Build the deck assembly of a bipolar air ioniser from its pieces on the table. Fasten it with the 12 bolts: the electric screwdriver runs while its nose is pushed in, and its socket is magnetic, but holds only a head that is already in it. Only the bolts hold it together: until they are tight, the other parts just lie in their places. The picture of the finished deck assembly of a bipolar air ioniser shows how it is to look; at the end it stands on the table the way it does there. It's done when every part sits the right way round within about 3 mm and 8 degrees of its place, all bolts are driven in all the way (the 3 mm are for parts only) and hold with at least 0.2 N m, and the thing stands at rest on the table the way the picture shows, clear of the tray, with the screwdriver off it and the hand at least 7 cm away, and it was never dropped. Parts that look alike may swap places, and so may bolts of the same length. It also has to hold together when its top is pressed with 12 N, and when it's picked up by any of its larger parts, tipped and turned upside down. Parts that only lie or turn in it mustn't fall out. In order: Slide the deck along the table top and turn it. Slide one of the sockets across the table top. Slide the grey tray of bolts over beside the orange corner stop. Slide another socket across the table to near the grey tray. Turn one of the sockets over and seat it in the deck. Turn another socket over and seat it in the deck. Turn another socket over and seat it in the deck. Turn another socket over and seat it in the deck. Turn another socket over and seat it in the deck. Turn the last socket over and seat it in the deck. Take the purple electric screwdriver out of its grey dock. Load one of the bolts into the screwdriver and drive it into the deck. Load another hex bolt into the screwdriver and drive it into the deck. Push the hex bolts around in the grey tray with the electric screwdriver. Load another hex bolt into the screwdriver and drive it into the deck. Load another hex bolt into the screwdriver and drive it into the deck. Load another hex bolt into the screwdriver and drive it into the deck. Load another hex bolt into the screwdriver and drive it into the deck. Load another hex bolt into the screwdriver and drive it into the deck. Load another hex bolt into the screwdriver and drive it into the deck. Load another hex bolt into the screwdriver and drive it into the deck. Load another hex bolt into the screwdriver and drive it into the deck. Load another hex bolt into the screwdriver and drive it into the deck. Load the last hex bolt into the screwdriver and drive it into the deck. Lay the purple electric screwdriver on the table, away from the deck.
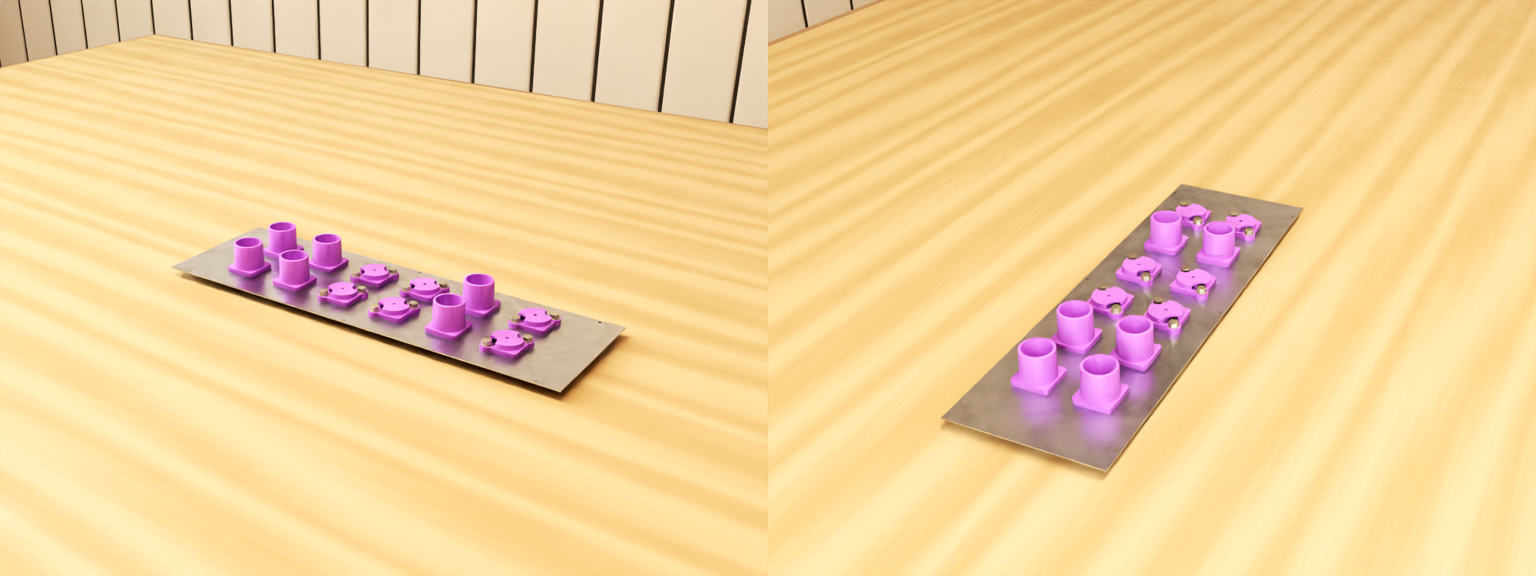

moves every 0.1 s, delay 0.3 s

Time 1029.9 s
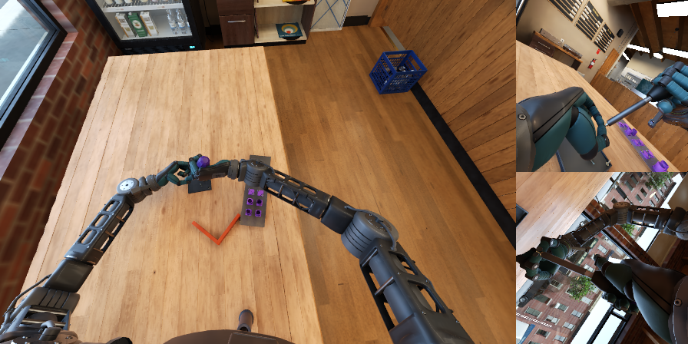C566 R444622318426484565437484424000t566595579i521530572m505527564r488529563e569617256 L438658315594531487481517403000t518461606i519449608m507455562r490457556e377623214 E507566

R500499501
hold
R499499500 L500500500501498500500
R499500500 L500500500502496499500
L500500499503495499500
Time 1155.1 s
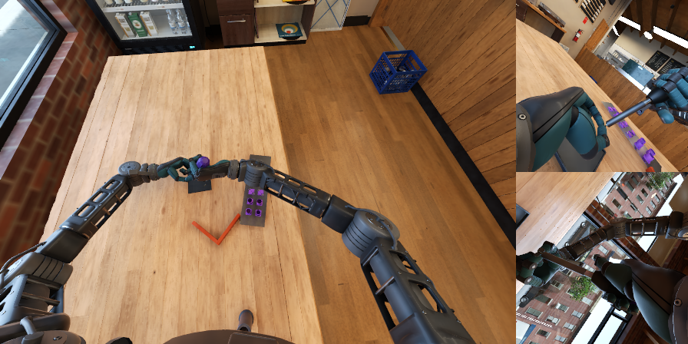C565 R444622322426484565436485424000t566595579i521530572m505527564r488529563e570617261 L438659319586529457455502411000t518461606i520450606m506455563r490457556e373615237 E507566

L500500500t500495498i500504498
hold
R500500501
hold
Lt501495497
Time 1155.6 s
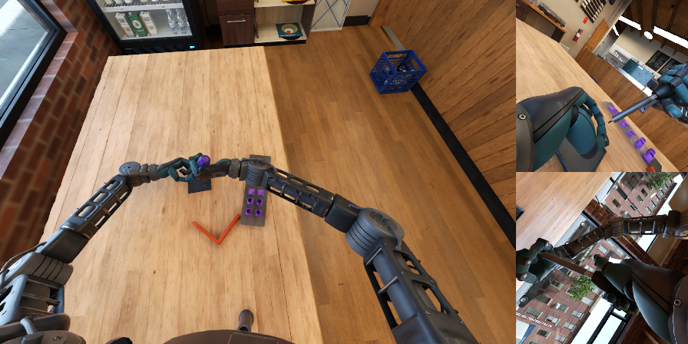C565 R445620322426484565436485424000t566595579i521530572m505527564r488529563e571616261 L439659319586529457455502411000t518460606i520450607m506455563r490457556e373615237 E507566

hold
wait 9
R501499500
R510498502498500495500 L499499503502502503500t500497498i500501498m500500502r500501502
R521498505496501490500 L500499506506505506500t500502499i499495500m500500504r500502506
R530500508494502487500 L512499509510508510500t500506501i499490501m500501509r500502506
